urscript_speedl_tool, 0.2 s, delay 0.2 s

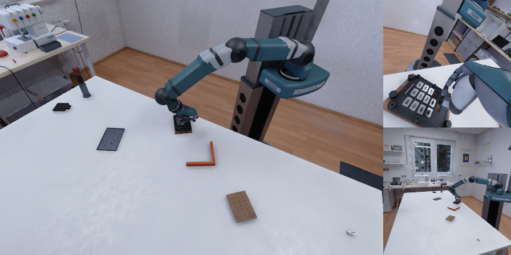R -2 737 775, -1 99 17, 100 0 6, 3, tips 17 33 107, 18 58 108, 7 43 69. Base. Camera 780, 1 71 70, 100 -2 0

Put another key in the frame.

speedl(in_tool([0.001, -0.001, 0.031, 0.00, 0.00, 0.00]), a=5)
rq_move(255)
set_thumb([0.000, 0.000, 0.000])
set_index([0.000, 0.000, 0.000])
set_middle([0.000, 0.000, 0.000])
set_base([0.000, 0.000, 0.00])
